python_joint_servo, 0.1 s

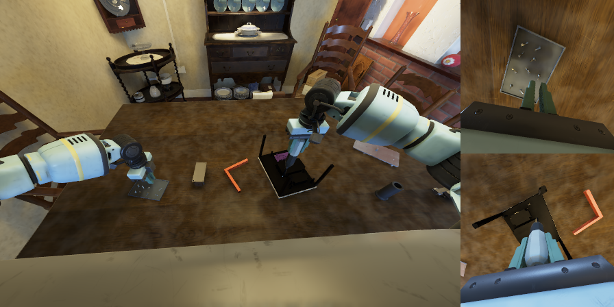R joints 92 47 -74 98 -100 96 -131, 502 -268 212, 0 0 -100, 0 100 0, 33. L joints 93 46 -104 82 83 -65 -55, 513 319 42, -1 0 -100, 100 -8 -1, 10. Torso joints 473. Base. Camera 145 -5 629, 64 -4 -77, -6 -100 0
right.servo_j([1.598, 0.826, -1.287, 1.709, -1.746, 1.669, -2.294])
right.gripper.move(0.033)
left.servo_j([1.624, 0.804, -1.813, 1.439, 1.443, -1.134, -0.960])
left.gripper.move(0.010)
torso.move(0.473)
base.move(0.000, 0.000, 0.000)

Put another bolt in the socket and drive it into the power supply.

right.servo_j([1.599, 0.827, -1.285, 1.711, -1.745, 1.670, -2.293])
right.gripper.move(0.022)
left.servo_j([1.625, 0.804, -1.813, 1.440, 1.443, -1.134, -0.960])
